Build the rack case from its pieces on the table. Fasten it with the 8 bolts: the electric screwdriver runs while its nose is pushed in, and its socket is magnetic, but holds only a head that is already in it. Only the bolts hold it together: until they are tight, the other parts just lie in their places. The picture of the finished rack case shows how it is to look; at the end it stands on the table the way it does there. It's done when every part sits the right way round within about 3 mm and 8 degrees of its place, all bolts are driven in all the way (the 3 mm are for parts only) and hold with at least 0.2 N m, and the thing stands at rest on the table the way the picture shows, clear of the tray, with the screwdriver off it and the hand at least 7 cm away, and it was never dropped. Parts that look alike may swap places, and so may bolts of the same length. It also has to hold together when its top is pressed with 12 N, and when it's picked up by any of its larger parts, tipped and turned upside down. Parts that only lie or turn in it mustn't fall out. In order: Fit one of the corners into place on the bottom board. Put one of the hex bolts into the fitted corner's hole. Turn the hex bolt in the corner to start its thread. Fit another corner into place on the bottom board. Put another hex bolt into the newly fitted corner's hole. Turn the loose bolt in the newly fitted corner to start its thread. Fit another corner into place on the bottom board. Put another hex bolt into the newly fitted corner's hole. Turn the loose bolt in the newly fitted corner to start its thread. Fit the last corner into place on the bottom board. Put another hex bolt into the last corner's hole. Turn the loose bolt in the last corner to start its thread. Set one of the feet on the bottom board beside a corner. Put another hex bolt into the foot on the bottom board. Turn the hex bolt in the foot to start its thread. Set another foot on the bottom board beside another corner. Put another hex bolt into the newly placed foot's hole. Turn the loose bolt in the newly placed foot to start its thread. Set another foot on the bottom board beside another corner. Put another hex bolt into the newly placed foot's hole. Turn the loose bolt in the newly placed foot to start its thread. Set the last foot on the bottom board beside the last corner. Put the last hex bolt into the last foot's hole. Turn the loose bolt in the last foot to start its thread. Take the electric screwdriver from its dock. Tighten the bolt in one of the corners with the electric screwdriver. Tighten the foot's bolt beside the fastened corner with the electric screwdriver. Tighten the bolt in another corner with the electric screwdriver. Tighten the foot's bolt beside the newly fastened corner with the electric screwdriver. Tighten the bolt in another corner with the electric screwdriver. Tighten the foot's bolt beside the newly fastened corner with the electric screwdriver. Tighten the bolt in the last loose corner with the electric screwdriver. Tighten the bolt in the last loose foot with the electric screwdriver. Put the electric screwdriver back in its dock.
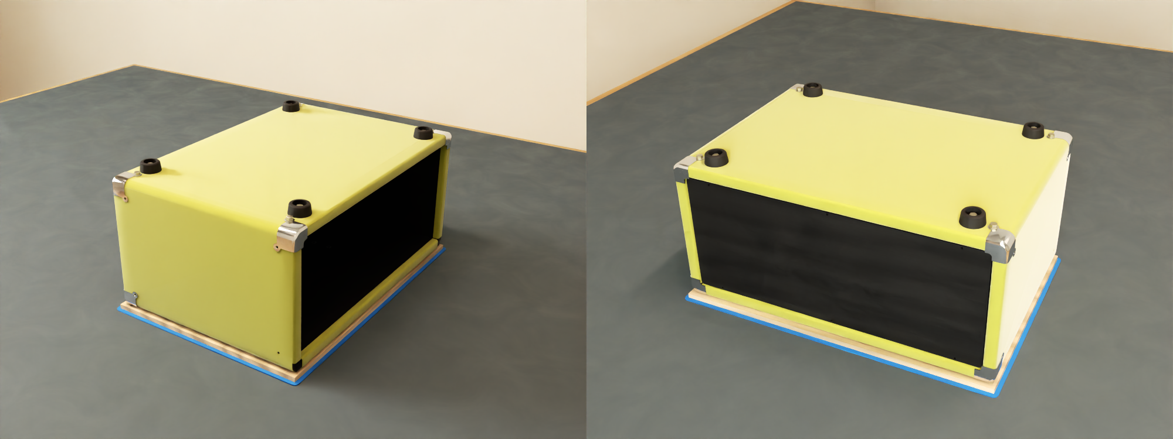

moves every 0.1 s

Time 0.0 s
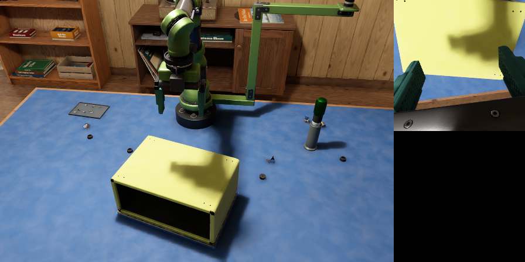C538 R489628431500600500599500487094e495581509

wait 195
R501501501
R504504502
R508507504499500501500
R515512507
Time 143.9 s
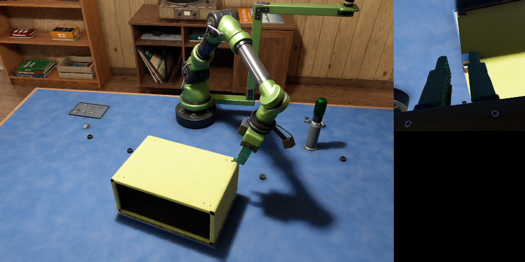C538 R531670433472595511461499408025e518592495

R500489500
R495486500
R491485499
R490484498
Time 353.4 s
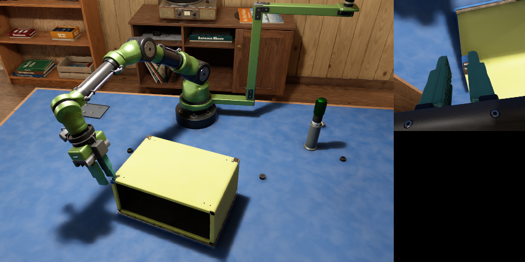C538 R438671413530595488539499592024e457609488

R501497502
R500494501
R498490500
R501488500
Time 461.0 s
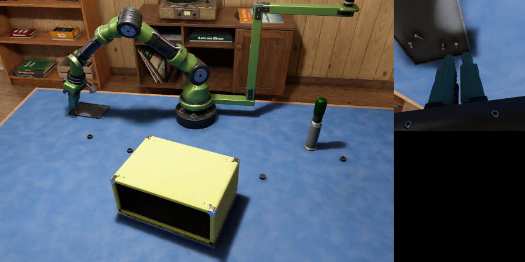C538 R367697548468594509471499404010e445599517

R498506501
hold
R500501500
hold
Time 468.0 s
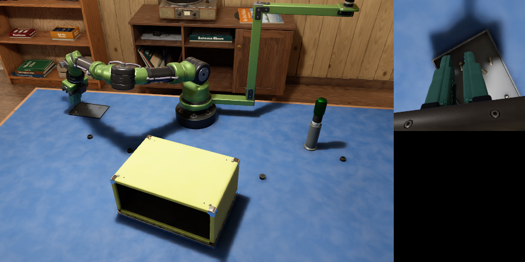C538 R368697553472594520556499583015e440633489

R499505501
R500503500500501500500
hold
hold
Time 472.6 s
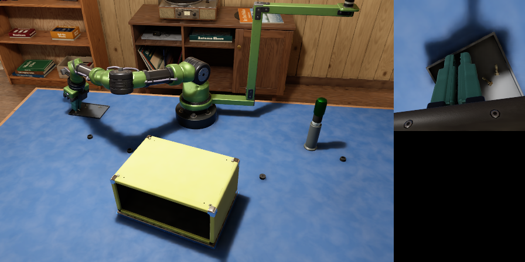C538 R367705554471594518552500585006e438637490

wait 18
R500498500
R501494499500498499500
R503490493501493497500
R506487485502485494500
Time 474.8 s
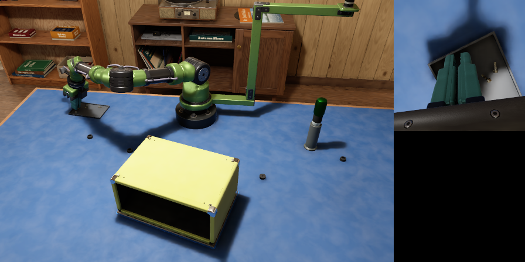C538 R367703553472594517548498588006e439635490

R510489474503475490500
R515494465504466486500
R518498460504460485500
R519500458503456485500
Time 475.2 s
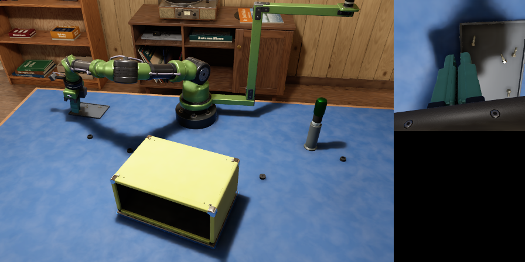C538 R373699539483598511501489599006e444626488

R520501457503454486500
R521501456502454487500e515484495
R522500457501454487500
R523499460500453488500
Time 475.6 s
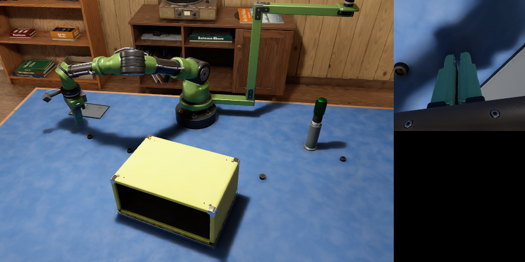C538 R382700520497600507435493576006e451618486

R523498462499453489500
R523497461499453489500
R522496462499453490500
R522496464498453490500
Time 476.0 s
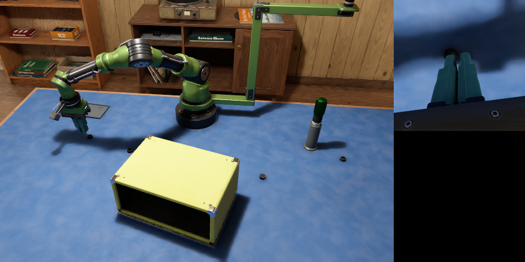C538 R391698503508599508401507514006e457611487

R522496466497453490500
R522495467497453491500
R523493468497453491500
R523491468497453492500
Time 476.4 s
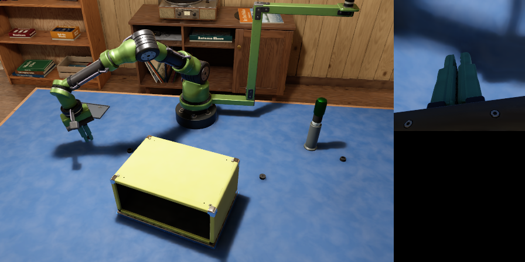C538 R401696488515598512418519445006e461605488

R523490469497453492500
R523490470497452492500
R523488471497452492500
R524487472497453492500
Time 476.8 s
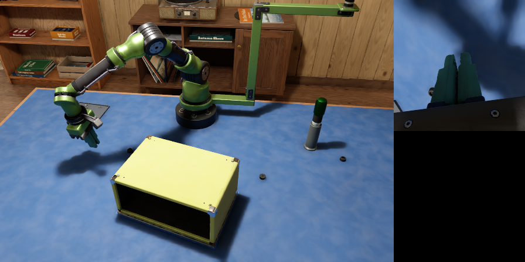C538 R410691475515597519478522405006e466601489

R524487474497453492500
R522485474497452493500
R522484473498452493500
R522484474498453493500
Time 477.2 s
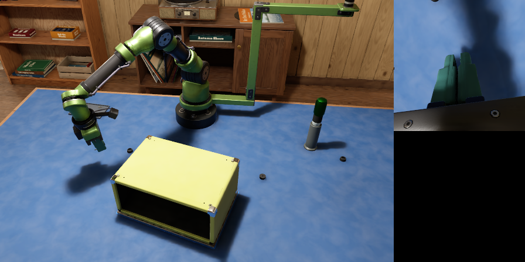C538 R420685463510596525549517414006e471597491

R522483475499453494500
R522482474499452494500
R521481474500452495500
R522479475500452495500
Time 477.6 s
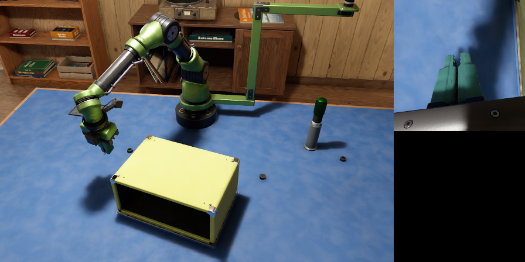C538 R429677451500596527594509468006e476594492

R522478475501452496500
R523478475502452497500
R523479476503452498500
R524483477503452499500
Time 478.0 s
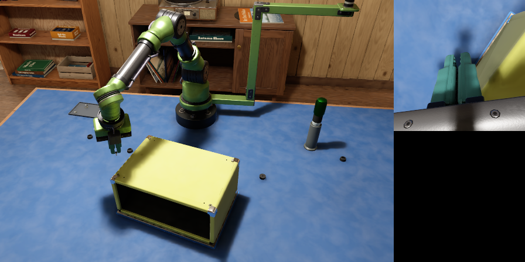C538 R439667440485596524592504540006e481591493

R523489478503454500500
R523497480504458501500
R519504483504465502500
R514509488503475502500
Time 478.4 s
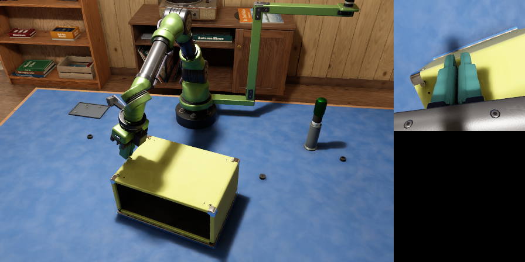C538 R448665431471594516551501586006e486590494

R508510492501486501500
R503509496500494500500
R501506499500498499500
R500502500500499500515
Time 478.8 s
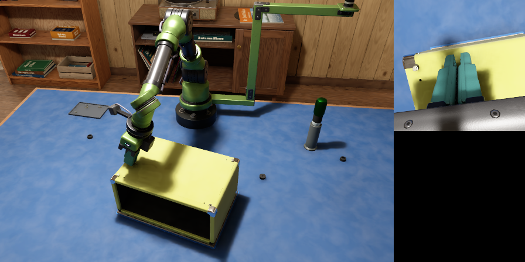C538 R451669429469594513538500592006e486590493

R499500500500500500506
hold
hold
hold
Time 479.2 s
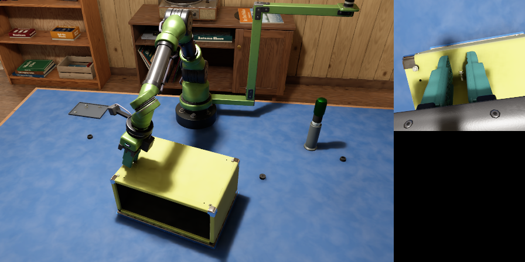C538 R451669429469594513538500592021e486590493

hold
hold
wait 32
R501500500499500498500
R502498499496500492500
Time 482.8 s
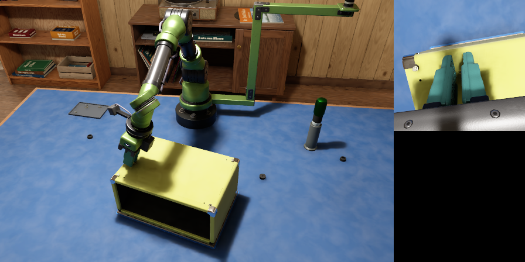C538 R451669429470594513538500592012e486590494

R502497499493501486500
R502497499491501482500
R503498499491501480500
R504498499490502479500
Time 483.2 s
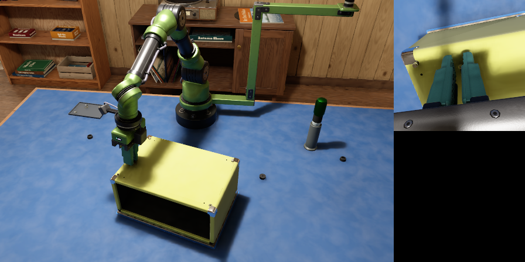C538 R452668429494600501540501592012e480588499

R503498499489502478500
R502498499489501477500
R502497499488501476500
R503497499488502475500e479504507
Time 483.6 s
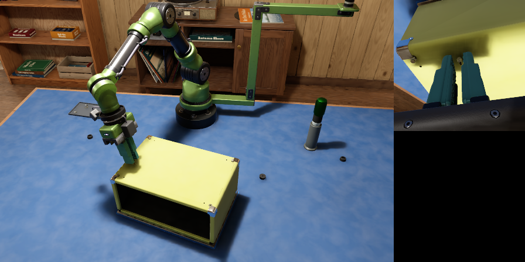C538 R453667428527595483543503590012e471588504

R502498499488502475500
R501499499487502475500
R501499500487502474500
R501499500488502475500
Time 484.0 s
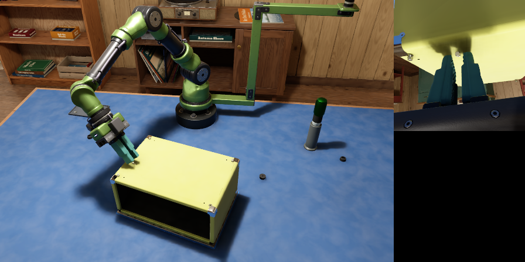C538 R454666428559573465547504588012e460592506

R500500500489502476500
R500500500489501477500
R500500500489501478500
R500500500490502479500
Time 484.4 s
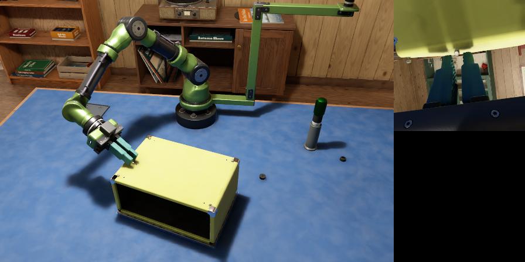C538 R454666428578542454550502587012e447601508

R500501500491502481500
R500502500491501483500e484521496
R500503500493501486500
hold
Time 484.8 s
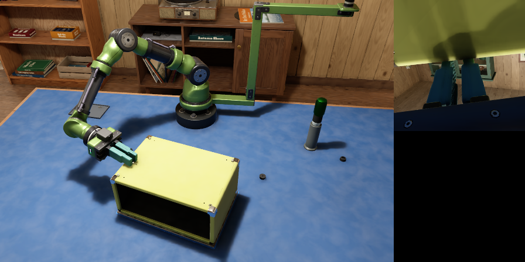C538 R454666428584516449552501586012e440610508

hold
hold
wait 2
R500501500500500500500
hold
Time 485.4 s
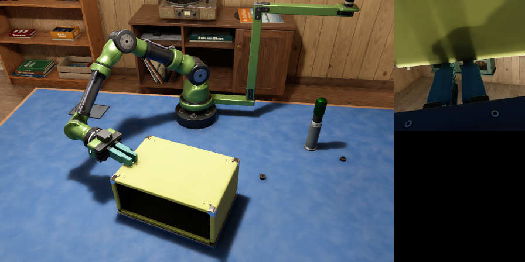C538 R454666428585512448552500585012e439611508

hold
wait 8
R500501500500500500488
hold
hold
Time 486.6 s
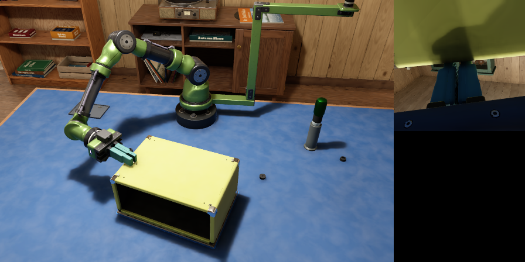C538 R454666428585512448552500585006e439611508

hold
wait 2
R501499500500500501500
R502496500
R505492497500498504500
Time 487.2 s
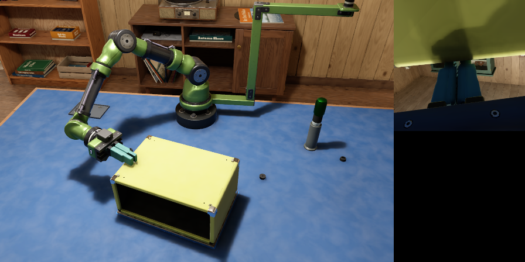C538 R454666428584512448552501585006e440610508

R511487494500496508500
R520486490500494514500
R529488485500491521500e531475488
R536492481499488527500
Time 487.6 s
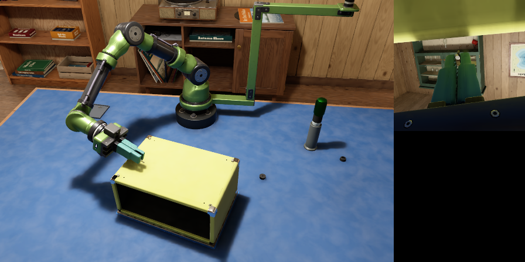C538 R463661423585530456543510590006e448602505

R541497478498485531500
R544499476497482532500
R544500475497480532500
R543500475496479532500
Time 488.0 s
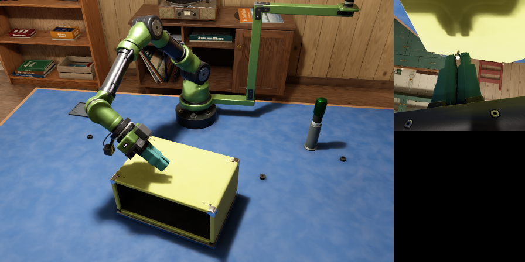C538 R481660413570567476508526596006e464596496

R542500475496478531500
R540501475496477530500
R538504476497477529500
R535505477497479527500
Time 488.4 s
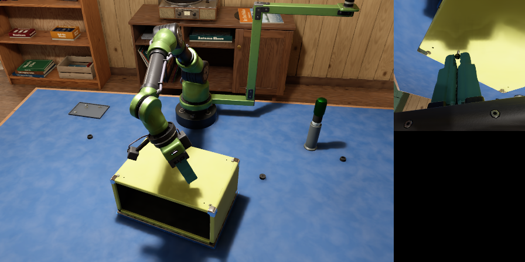C538 R496660403543590490468525591006e481600484

R531506479498480523500
R524507483498484518500
R517509488499489513500
R510509493499493508500
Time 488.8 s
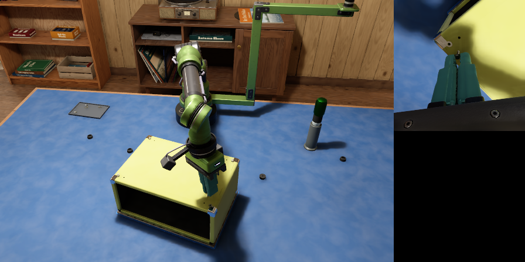C538 R509663394512599496438511577006e495609474

R505508497500496504500
R501504498
hold
R500500500
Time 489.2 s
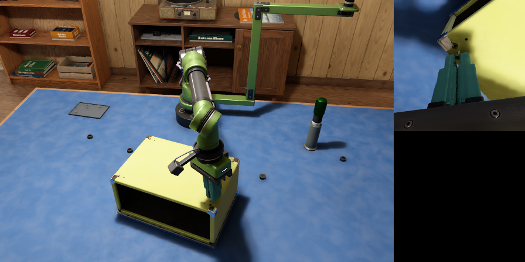C538 R510666393509600496435509575006e497611472

hold
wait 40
R499500498499500501500
R499500496
R500500496
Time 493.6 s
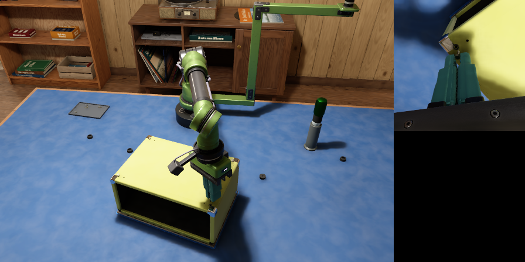C538 R510665392508600495435509575006e497612472

R499501497
R499501498
hold
R500501500
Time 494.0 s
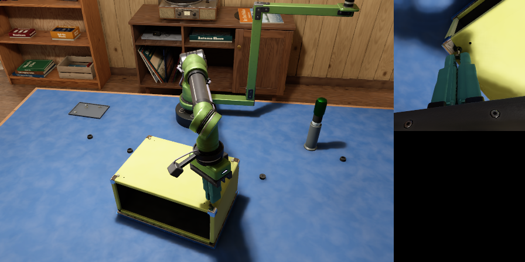C538 R510666391508600495435509575006e497613471

R500502500
R500503500
R500503500
R500502500
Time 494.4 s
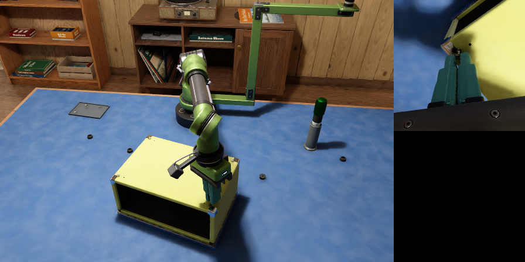C538 R510667391508600496435509575006e497613471

R500502500
R500502500
R500502500
hold
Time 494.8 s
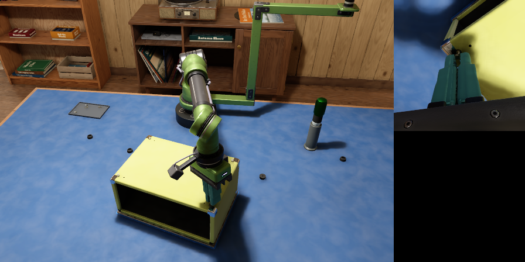C538 R510668391508600495435509575006e497613471

hold
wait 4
R499501500500500499500
R499502500500500498500
R500503500
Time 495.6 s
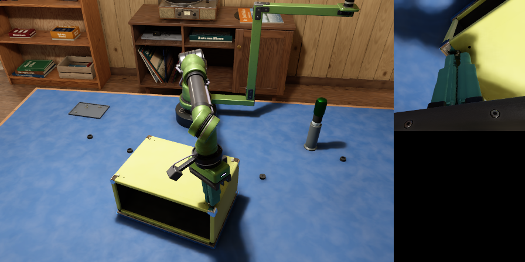C538 R509668391510599496435510575006e496613471

R501503500
R500501501
hold
R499501500
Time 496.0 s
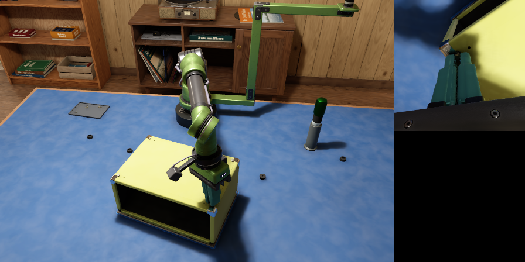C538 R509669391510599495435510575006e496612472

hold
R499501499
R500501499
hold
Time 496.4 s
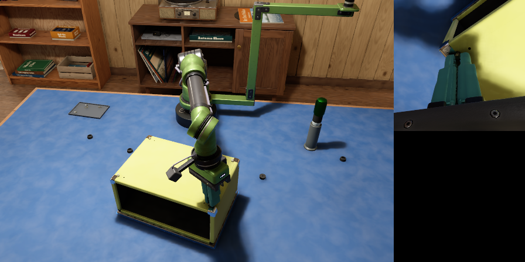C538 R509669391510599495435510575006e496613471

R501501499
hold
R501501500
hold
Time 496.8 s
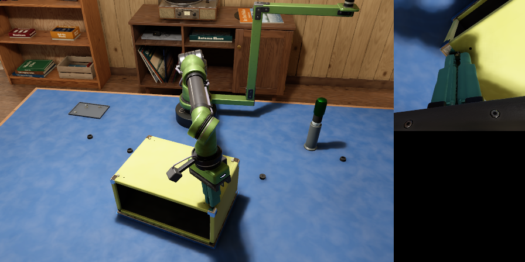C538 R509669391510599495435510575006e496613471

R501501501
hold
hold
hold
R500501501
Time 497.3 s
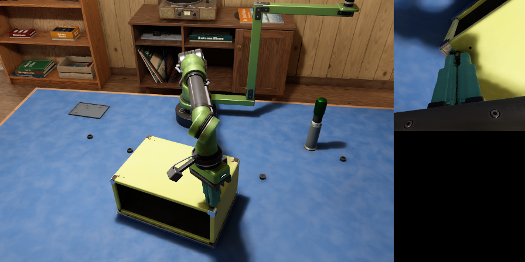C538 R510669391510599495435510575006e496613471

hold
R499501500
hold
R500501500
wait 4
